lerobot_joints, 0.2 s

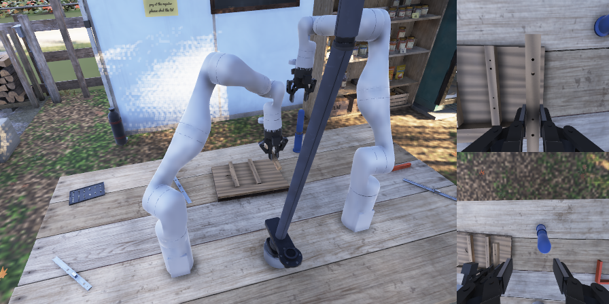R joints -8 28 -12 71 2 81 -3, 566 -318 1061, 0 7 -100, 0 -100 -7, 62. L joints 50 46 -2 73 -1 58 -47, 415 -141 877, -1 -7 -100, -6 -100 7, 18. Camera -545 268 1596, 81 -17 -56, -24 -97 -5
{"right_j1.pos": -8.1, "right_j2.pos": 28.4, "right_j3.pos": -11.9, "right_j4.pos": 71.0, "right_j5.pos": 1.7, "right_j6.pos": 81.0, "right_j7.pos": -2.8, "right_grip.pos": 73, "left_j1.pos": 50.3, "left_j2.pos": 46.0, "left_j3.pos": -2.1, "left_j4.pos": 73.5, "left_j5.pos": -1.4, "left_j6.pos": 57.9, "left_j7.pos": -47.4, "left_grip.pos": 21}

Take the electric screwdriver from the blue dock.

{"right_j1.pos": -7.2, "right_j2.pos": 29.5, "right_j3.pos": -10.5, "right_j4.pos": 74.3, "right_j5.pos": 4.8, "right_j6.pos": 76.8, "right_j7.pos": -3.2, "right_grip.pos": 73, "left_j1.pos": 53.3, "left_j2.pos": 50.6, "left_j3.pos": -0.5, "left_j4.pos": 69.9, "left_j5.pos": 0.1, "left_j6.pos": 59.4, "left_j7.pos": -49.7, "left_grip.pos": 0}
